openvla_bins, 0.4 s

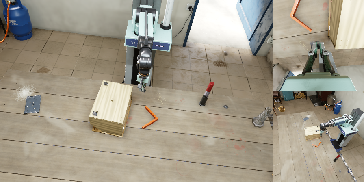R 35 -15 1538, -7 65 75, -97 -21 9, 7. Base. Camera 1339, 8 -65 -75

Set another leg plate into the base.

69 110 133 128 126 126 1 128 128 128
